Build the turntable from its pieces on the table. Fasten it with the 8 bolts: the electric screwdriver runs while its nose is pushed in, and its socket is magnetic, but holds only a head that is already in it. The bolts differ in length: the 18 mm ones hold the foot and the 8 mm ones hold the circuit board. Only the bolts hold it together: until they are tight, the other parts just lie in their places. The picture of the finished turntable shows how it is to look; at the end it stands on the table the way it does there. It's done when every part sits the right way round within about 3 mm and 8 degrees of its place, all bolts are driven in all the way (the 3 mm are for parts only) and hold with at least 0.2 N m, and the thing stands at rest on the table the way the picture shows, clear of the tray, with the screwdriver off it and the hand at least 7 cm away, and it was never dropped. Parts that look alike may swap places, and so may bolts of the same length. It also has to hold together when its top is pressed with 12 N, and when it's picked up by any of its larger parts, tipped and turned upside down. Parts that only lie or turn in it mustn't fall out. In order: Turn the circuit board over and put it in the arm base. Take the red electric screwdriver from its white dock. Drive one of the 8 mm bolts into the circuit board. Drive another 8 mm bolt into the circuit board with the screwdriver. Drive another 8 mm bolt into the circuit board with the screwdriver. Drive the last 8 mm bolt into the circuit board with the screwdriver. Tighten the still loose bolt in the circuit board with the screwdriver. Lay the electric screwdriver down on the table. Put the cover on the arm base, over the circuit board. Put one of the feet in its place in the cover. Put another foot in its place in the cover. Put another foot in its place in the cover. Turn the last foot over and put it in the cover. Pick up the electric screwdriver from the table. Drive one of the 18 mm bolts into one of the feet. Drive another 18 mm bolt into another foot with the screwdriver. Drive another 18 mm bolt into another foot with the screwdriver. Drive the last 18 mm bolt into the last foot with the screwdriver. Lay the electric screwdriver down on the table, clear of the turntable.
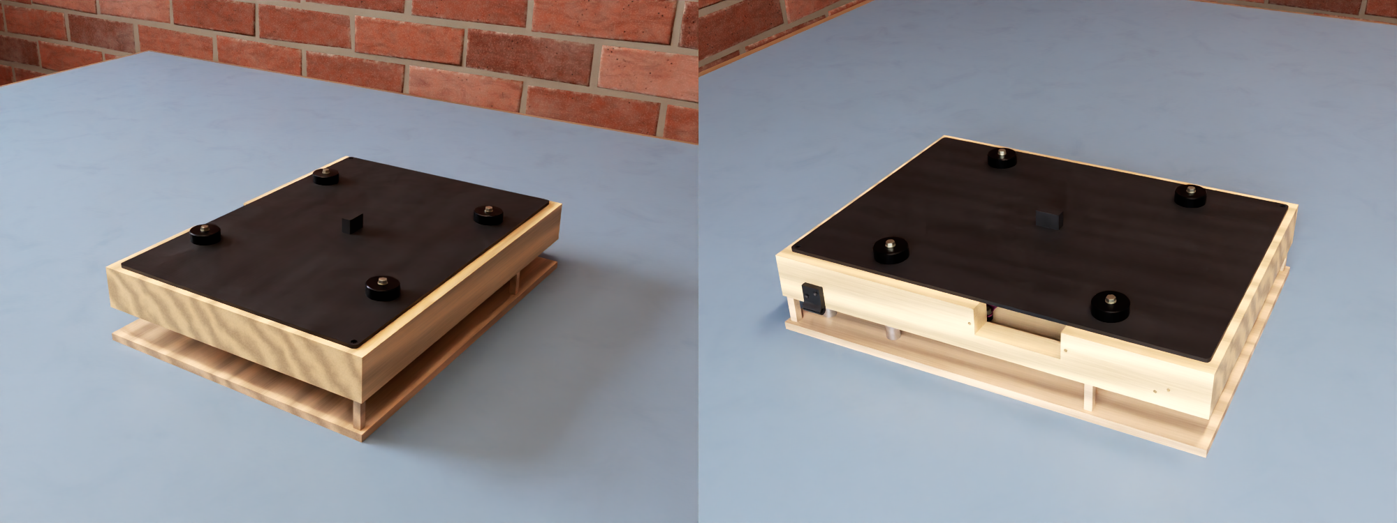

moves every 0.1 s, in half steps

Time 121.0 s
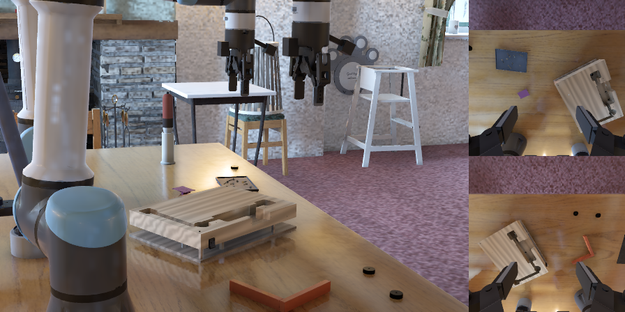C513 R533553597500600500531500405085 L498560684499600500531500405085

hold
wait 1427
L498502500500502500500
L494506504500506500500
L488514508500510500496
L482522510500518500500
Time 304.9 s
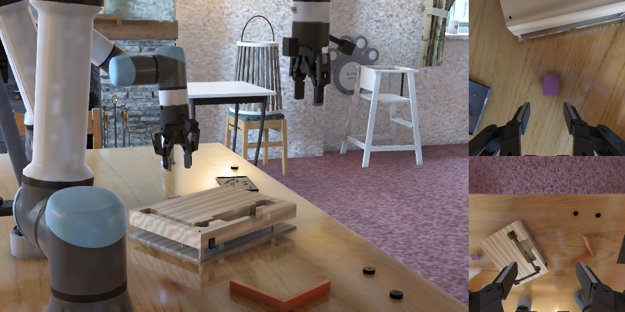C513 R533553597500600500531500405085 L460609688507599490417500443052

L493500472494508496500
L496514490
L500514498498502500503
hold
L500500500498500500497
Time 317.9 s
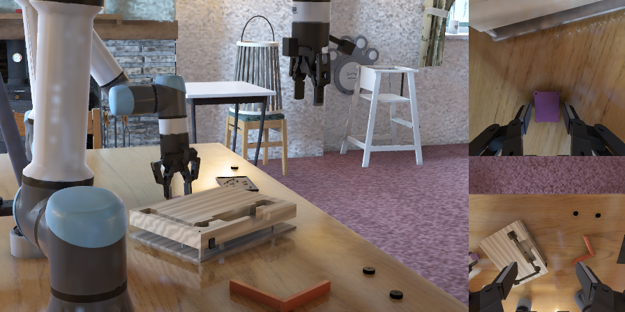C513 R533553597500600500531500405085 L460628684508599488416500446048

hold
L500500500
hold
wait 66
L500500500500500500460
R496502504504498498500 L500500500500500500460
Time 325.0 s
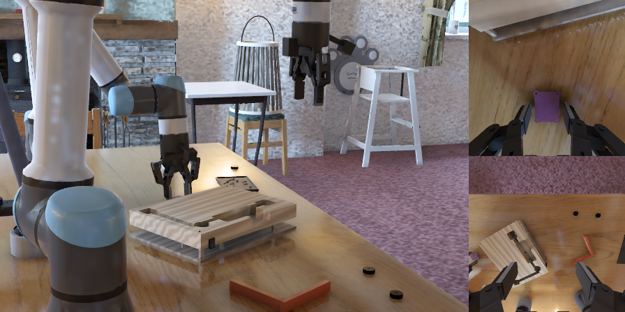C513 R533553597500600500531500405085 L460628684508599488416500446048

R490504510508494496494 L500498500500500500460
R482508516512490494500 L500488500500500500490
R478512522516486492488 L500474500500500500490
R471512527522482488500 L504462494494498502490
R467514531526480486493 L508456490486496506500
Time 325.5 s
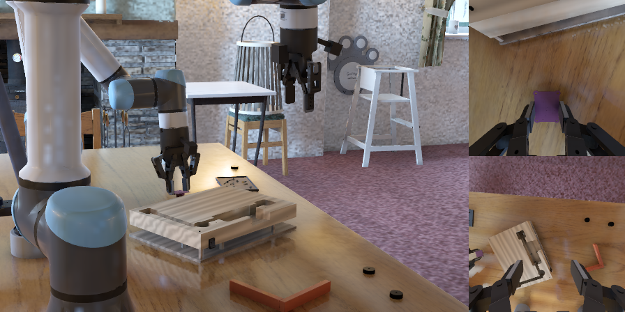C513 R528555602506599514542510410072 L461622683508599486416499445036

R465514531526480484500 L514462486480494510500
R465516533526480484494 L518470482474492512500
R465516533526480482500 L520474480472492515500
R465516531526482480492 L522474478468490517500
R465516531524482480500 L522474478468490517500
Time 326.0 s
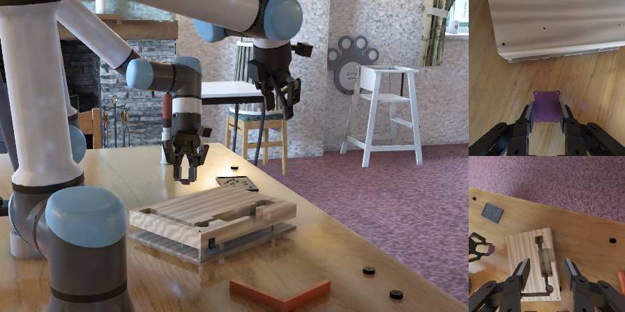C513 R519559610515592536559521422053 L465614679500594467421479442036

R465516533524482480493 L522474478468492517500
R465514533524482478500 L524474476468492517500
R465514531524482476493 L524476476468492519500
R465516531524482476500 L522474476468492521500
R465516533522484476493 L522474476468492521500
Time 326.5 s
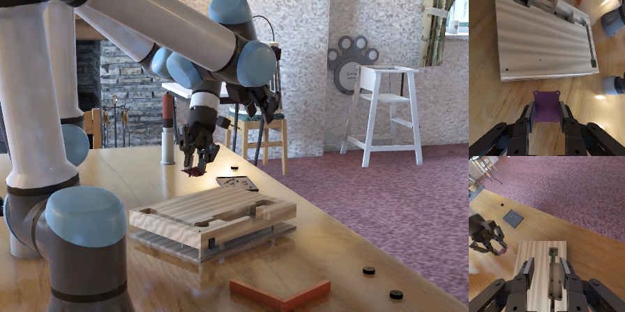C513 R509563620525576560577523440040 L472606672488577438434447447036

R465516533522486476500 L522474478468494521500
R465514533522486476493 L522474478468496521500
R467516531522486474500 L524472478470496521500
R467516531523486472493 L524472478470496523500
R467516531521488472500 L522474478470496525500
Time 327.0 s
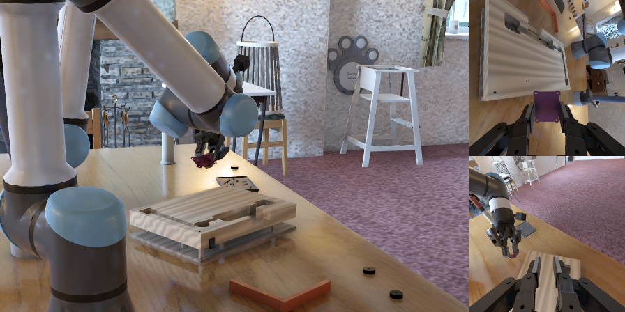C513 R499567628532555577588513455022 L479598666478554419449423462036

R467516531520490474494 L522474478470496525500
R471514527518492478500 L522474478470498523500
R478512524516492480500 L522474476470500525500
R484510518512494486500 L522472478470500525500
R490508512508496490500 L522472480470500525500
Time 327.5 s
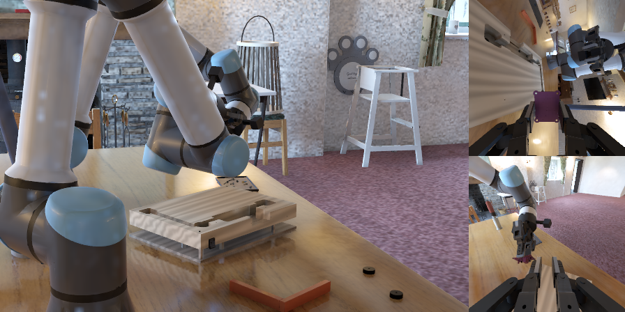C513 R492570634535537586593502462016 L484591661472528408468407481036

L524472480470502525500
R500502504502500500503 L524472478470504525500
R500500502500500500503 L522474478470504525500
R500500500500500500494 L522474478469504527500
L522474478469506527500
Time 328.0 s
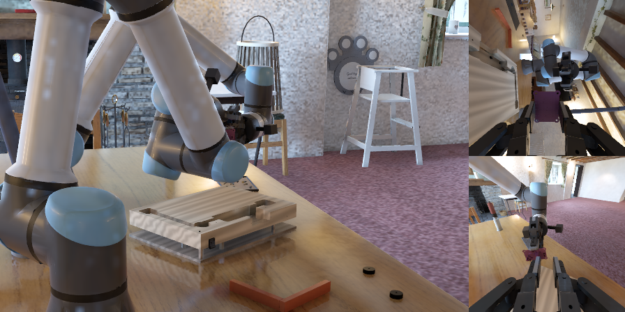C513 R491571636535534587593500463014 L492582655467493406493401509036

L522474480470506525500
L520478484474506522500
L516482486478506518500
L510488490484504514500
L508494494488502510500
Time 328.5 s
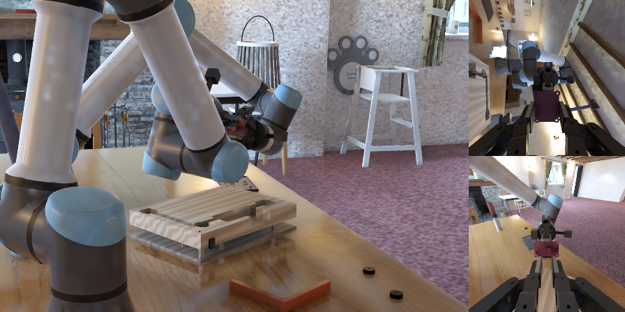C513 R491571636535534587593500463014 L497576651466469411511405529036

L504498496
hold
hold
hold
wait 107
R504502506
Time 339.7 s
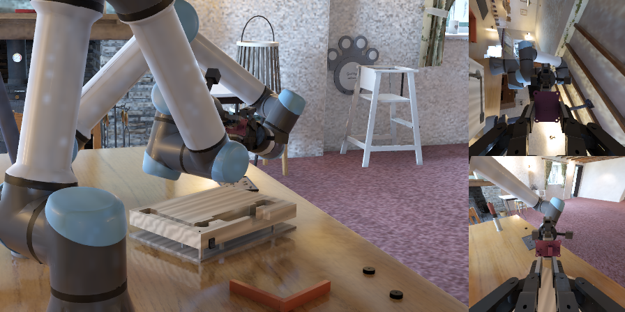C513 R491571635535534587593500463014 L497576650466466413513406532036

R512504512
R516508518
R518508524500502502500
R516508522
R512506518
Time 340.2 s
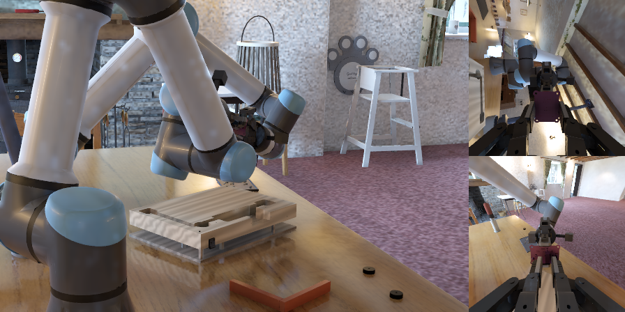C513 R495573641535534587593501462015 L497576650466466412513406532036

R506504514
R504504510
R504504506
hold
hold
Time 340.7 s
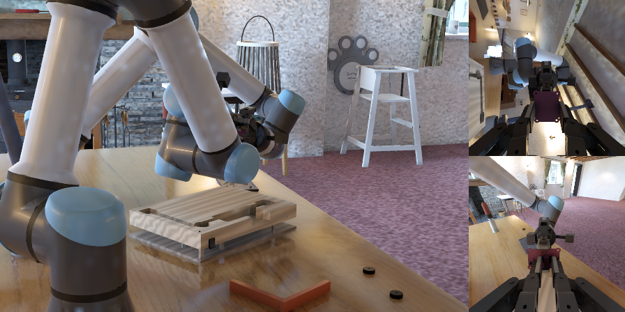C513 R496574643535534587593501462015 L497576650466466412513406532036

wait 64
R500500500500500500485
hold
hold
hold
hold
hold
hold
hold
hold
hold
hold
hold
hold
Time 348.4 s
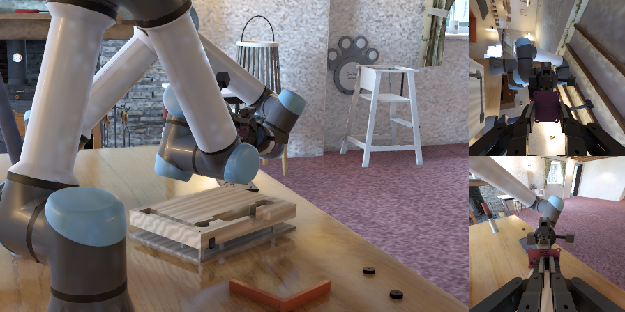C513 R496573643535534587593501462007 L497576650466466412514406532036

L500500500500500500516
hold
hold
hold
hold
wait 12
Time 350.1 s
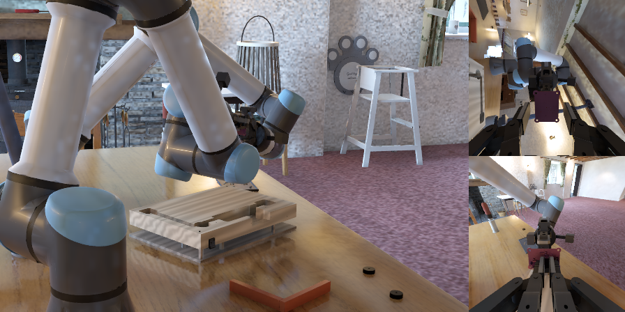C513 R496574643535534587593501462007 L497576650466466412514406532052

R498498496 L502502506
R492494484 L506506516
R489490472500500502500 L509510530502500500500
R487488462498502508500 L507512544506500500500
R487492462496506514500 L501510552512500500500
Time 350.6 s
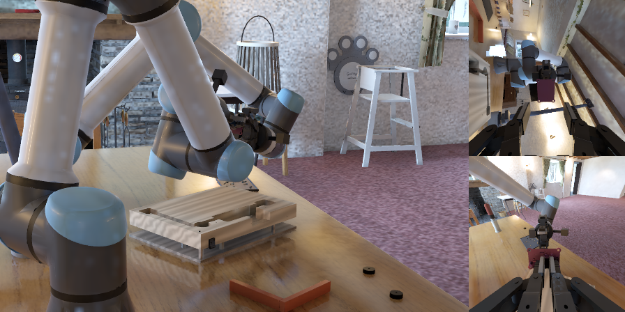C513 R493571636535536587592504461007 L499578658466468411514405529052

R491500470496508518500 L493502552522500500500
R496508478496508522500 L485496554528500503500
R498512482493510528500 L477494560534498503500
R498514486491512532500 L475494562536496503500
R500514486489514532500 L475492562538496503500
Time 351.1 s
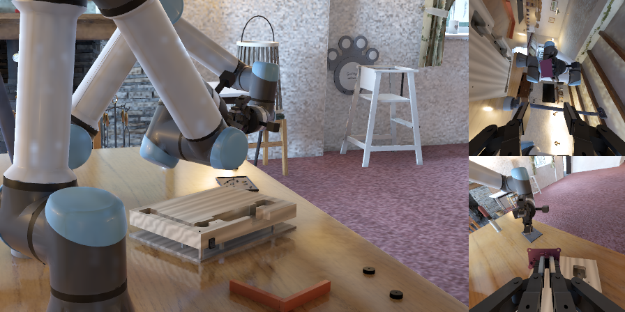C513 R493574631532549581584524452007 L493577674469493405517401502052

R500514486489516532500 L473492564538496503500
R498516484491518530500 L473492562538496503500
R498516484491518530500 L473492562538494503500
R498516486489518530500 L473490564538494501500
R500514486489520530500 L473490566536492501500
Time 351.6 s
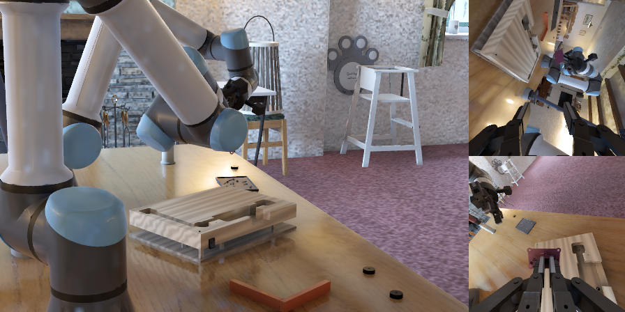C513 R492578627529563572567540438007 L486575690473522406520406472052

R500514484489520528500 L473492564536492503500
R500516484489522528500 L473492564536490503500
R500514486490522526500 L475492564536490503500
R500514486490522526500 L475492566536490501500
R498514484488522526500 L473492566536488501500
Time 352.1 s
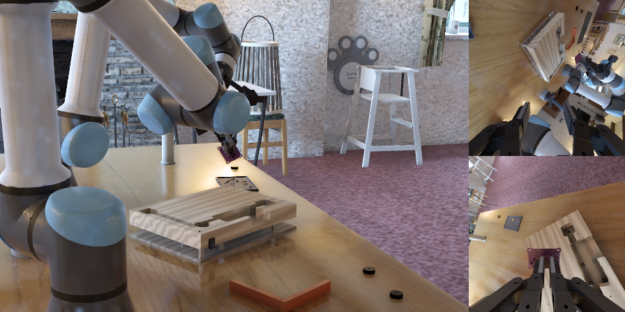C513 R493583623524578559538548421007 L478573710483553417528422444052

R498514484488524524500 L473492564536488501500
R500514484488526524500 L473492564536488501500
R500516484488526522500 L473492566534486501500
R500514486488526522500 L473492566534484501500
R498516486488526522500 L473492566534484499500
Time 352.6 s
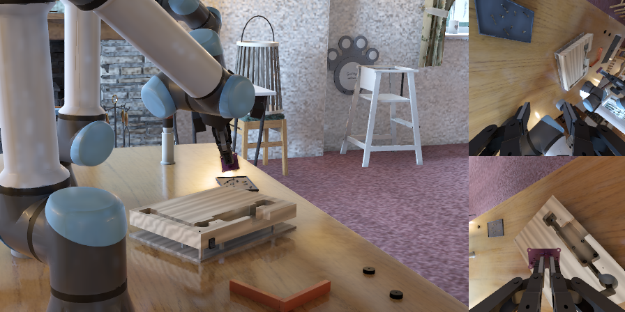C513 R492587618518588544507544410007 L470571728493577436538443427052

R500514484488526520500 L473490566534486499500
R500516484486528518500 L475490566534484499503
R500514484486528518500 L475492566532484497503
R500514484486528518500 L475492566532484495495
R500514486486528516500 L475490564532482495500
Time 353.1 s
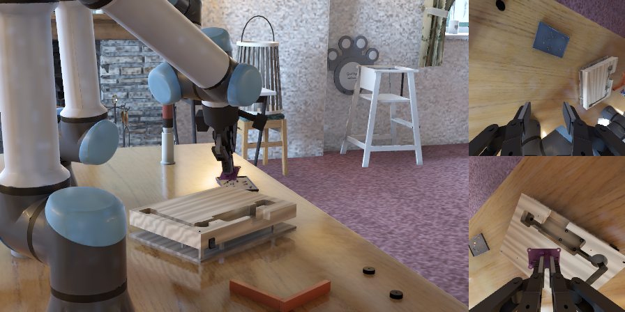C513 R493591614512595530479532408007 L464569744503591459548463421050

R498516486484528516500 L475490566532482495500
R500514486484530514500 L475492566532482495500
R500514484484530514500 L475492566532482495500
R500514484484530512500 L475492568532480493500
R498516486484530512500 L473492568532480491500
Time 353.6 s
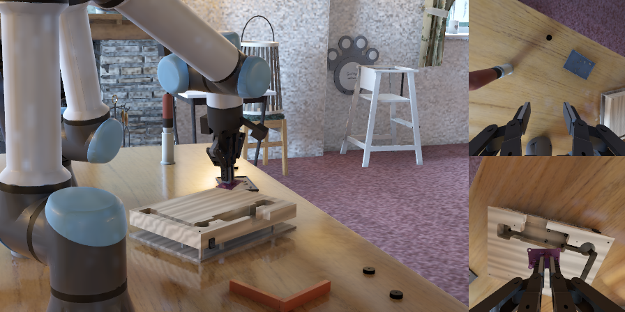C513 R492596610505599511447512416007 L456566765514599491563484424051

R498514486484528510500 L473490568530482491503
R500518486484526508500 L475490566530482489500
R500530490486522508500 L475490568530480489495
R500536492490516506500 L475490566530480489500
R500530496494508502500 L475488566530482487500
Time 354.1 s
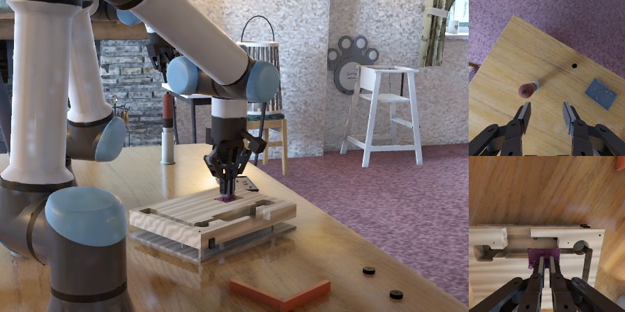C513 R492603607499600499431498428007 L448563783524595522575496434050

R500520498 L477498562526484486500
R500510500 L481516548522486490500
L487528532516490492500
L496528514
L500522504
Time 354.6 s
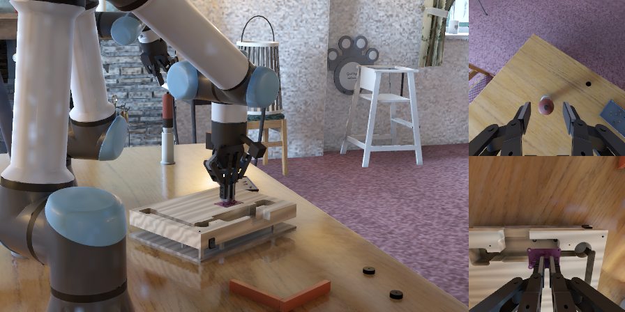C513 R492605607499600498431498428007 L445568792528589537581499441050

L500512500
hold
hold
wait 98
R500504500
R500514500
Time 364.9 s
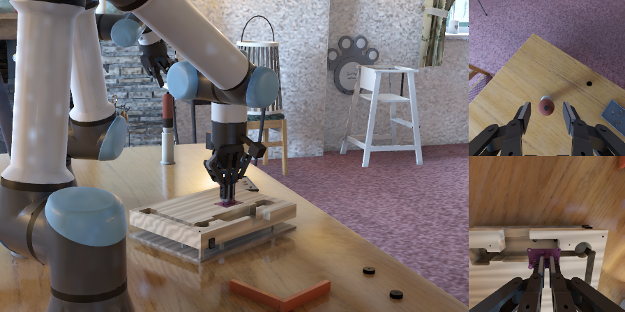C513 R492605607499600498431498428007 L445569792527589537581499441050

R500524500
R500530498502500500500
R500530500
R500528500
R500524498
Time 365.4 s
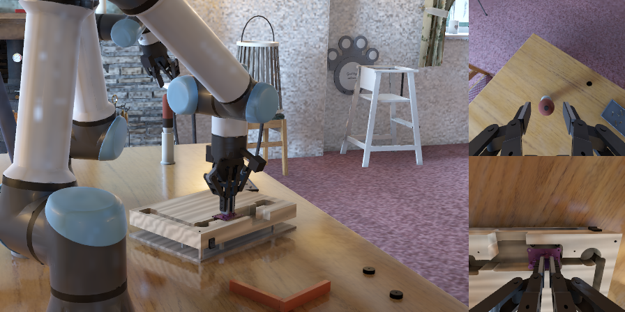C513 R492613607499600499431498428007 L445569792527589537581499441050

R500518498
R498516498
R498512500
R500510500
R500508500
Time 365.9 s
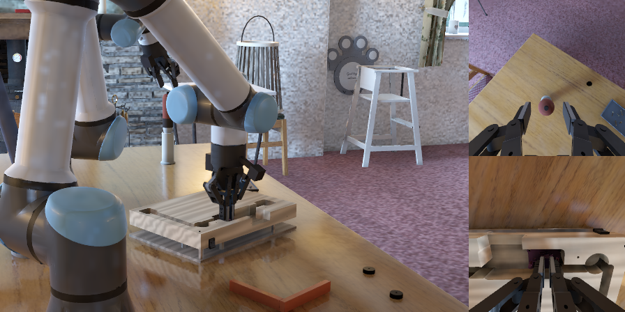C513 R492617607499600499431499428007 L445569792527589537581499441050

R500506500
R500502500
hold
hold
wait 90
R500500500500500500514
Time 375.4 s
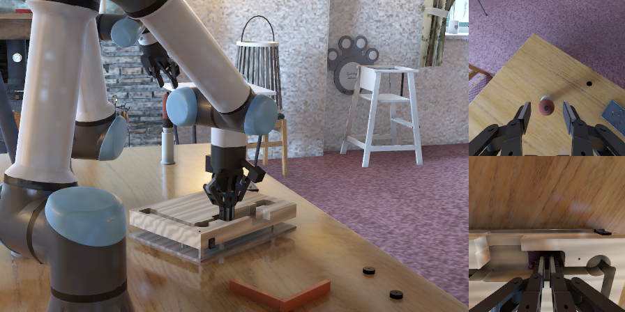C513 R492617607499600499431499428007 L445569792527589537581499441050

R500500500500500500508
hold
hold
hold
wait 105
R500496500
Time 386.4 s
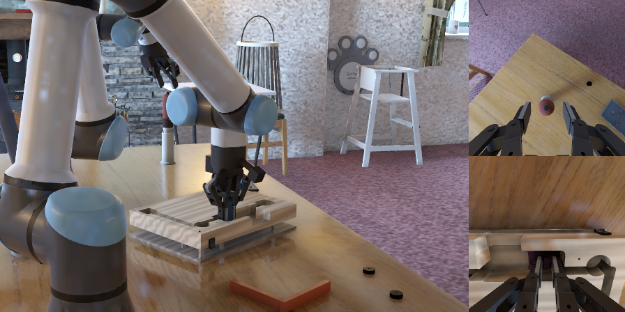C513 R492617607499600499431499428015 L445569792527589537581499441050

R500484500
R500470500
R500458500
R500452496498498500504
R502448488500492500500
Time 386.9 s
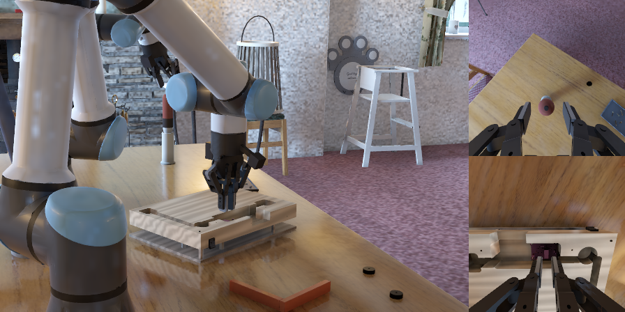C513 R492609606499600499431499427015 L445569792527589537581499441050

R504454478500486502503
R507464466500480502500
R511472456500474500503
R511474448500468500500
R513472442500466500504
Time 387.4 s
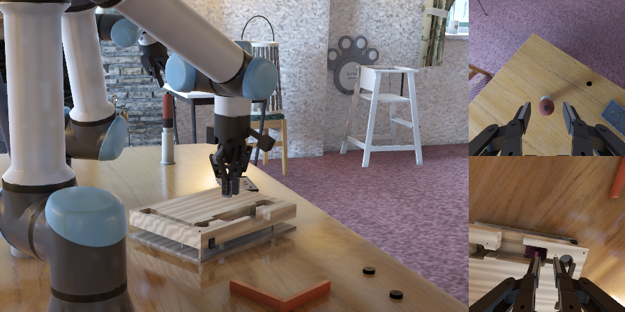C513 R495599596499600500449500414021 L445569792528589537581499441050

R513472442498466500500
R513472442498466500500
R511470442498464500500
R511472442500466500505
R513472442500466500500
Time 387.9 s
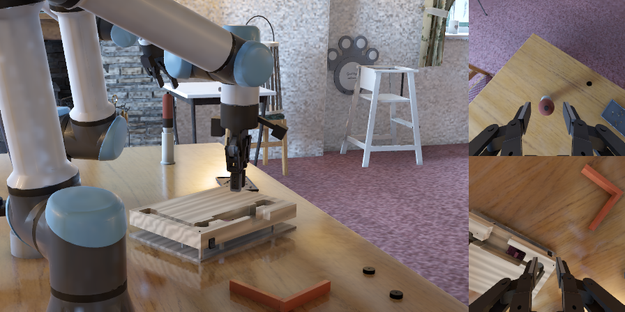C513 R498591580500600500480500402028 L445569792528589537581499441050

R513474442498466500503
R511474444498466500500
R511474444498464500500
R513472442498464500500
R515470442498466500505
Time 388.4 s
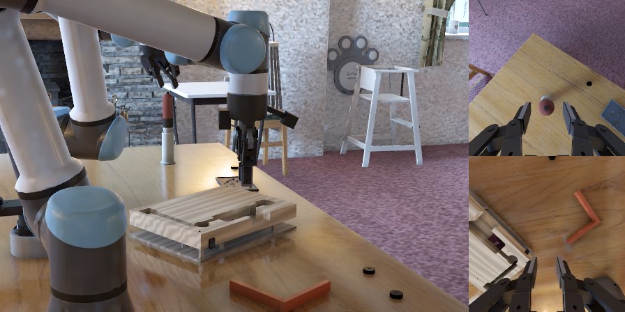C513 R501583564500600500513500401031 L445569792528589537581499441050

R513472442500466500500
R513472442500466500503
R513472442498466500500
R513474446498468500500
R511478454498472500500
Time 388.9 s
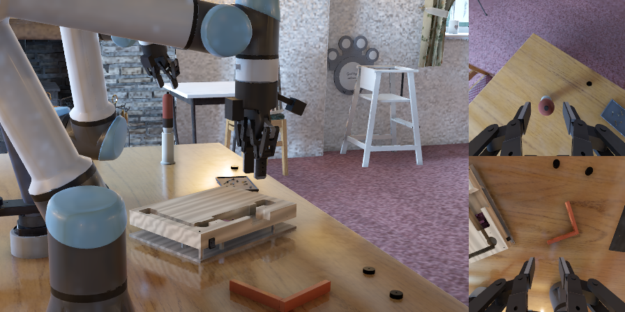C513 R505576549500600501544501410038 L445569792528589537581499441050

R509482464498480500500
R506488474498486500500
R502492484498490500505
hold
hold
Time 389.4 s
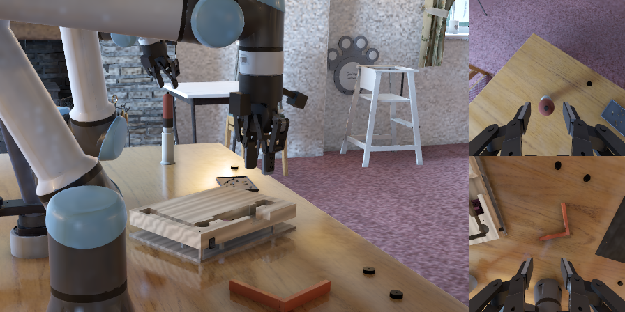C513 R506573542500600500555500417043 L445569792527589537581499441050

hold
R502500500500500500497
hold
hold
hold
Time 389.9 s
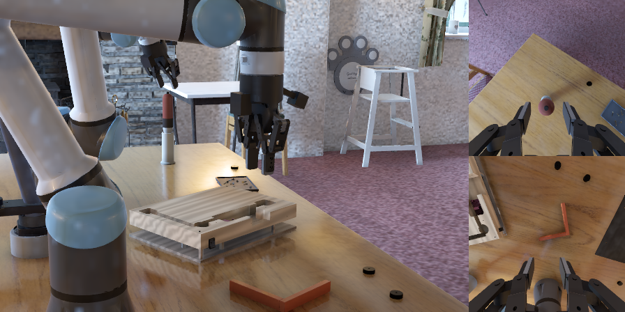C513 R506573543500600500555500417040 L445569792527589537581499441050

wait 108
L500510500
L498520500
L498532500
L500540500
L500546500
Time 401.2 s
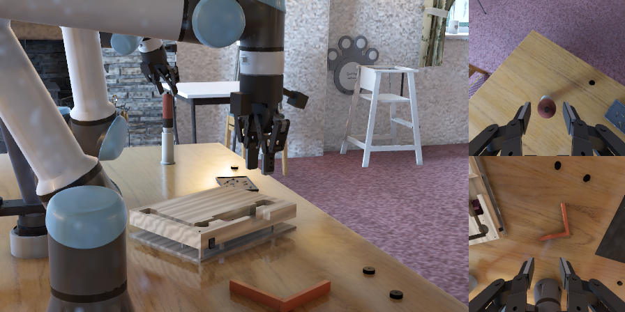C513 R506573543500600500555500417040 L444576792527589536581499441050

L500544500
L500536500
L500528500
L500516500
hold
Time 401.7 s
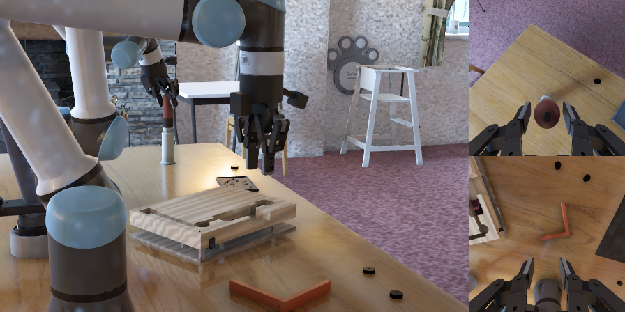C513 R506573543500600500555500417040 L444584792527589537581499441050

hold
hold
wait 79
L500500500502500500460
L500500500502500500460
L500500500500500500460
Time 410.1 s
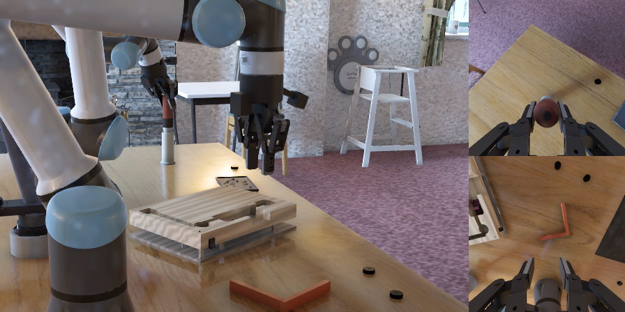C513 R506573543500600500555500417040 L444584792528589537581500441033

L500502500498500500490
L500500500500500500490
L500492500500500500490
L500480500
L500458500
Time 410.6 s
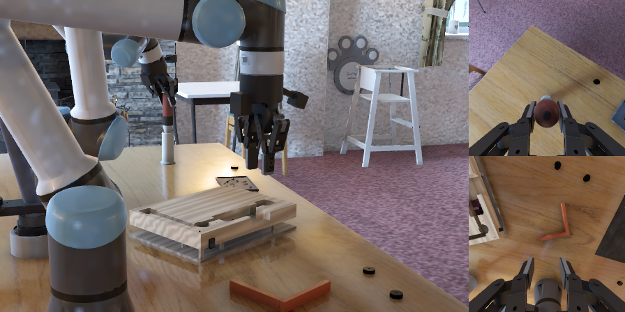C513 R506573543500600500555500417040 L444582792527589537581499441033

L498440498
L498428500
L500424502
L500424500
L500426498
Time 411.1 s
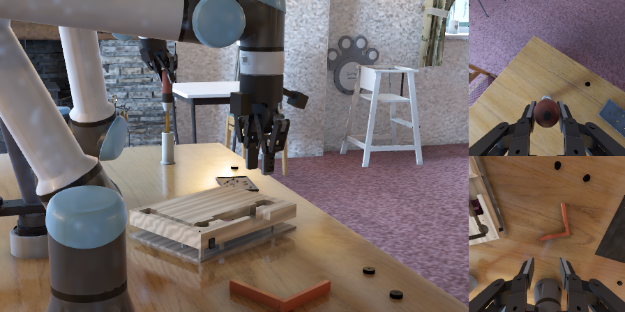C513 R506573543500600500555500417040 L444562792527589537581500441033

L504444484496500504500
L509474464490500510500
L515508444486500514500
L519536430480500518500
L519546422478502520500
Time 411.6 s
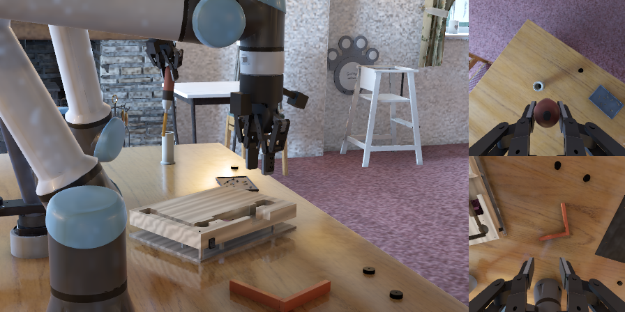C513 R506573543500600500555500417040 L448562779516595525581502441033

L518546416478502522500
L514544414478502522500
L510544412476502520500
L508544412476502520500
L506544412476500520500
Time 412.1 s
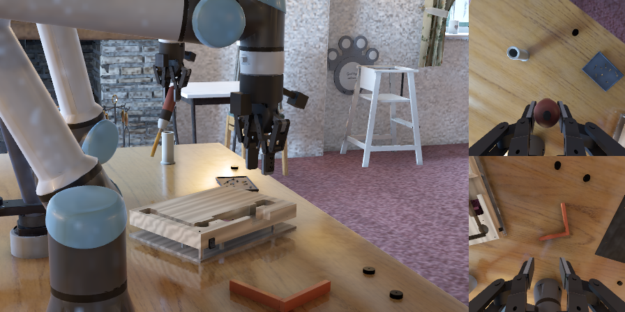C513 R506573542500600500555500417040 L451575755497600504579505439033

L504542412476500520500
L502540414476502520500
L502540412474502520500
L502540410474500520500
L502538412476500520500
